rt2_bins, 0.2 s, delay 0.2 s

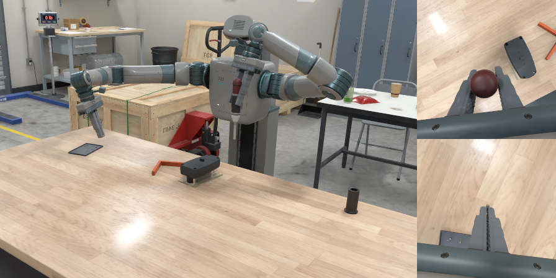R 637 -356 111, -18 23 -95, 96 27 -12, 2. L 542 283 354, 33 -12 -94, -35 -94 0, 33. Camera 1917 1129 730, -78 -54 -31, -58 81 3

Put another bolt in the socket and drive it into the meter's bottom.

0 121 165 134 152 138 136 255 128 124 129 128 128 128 224
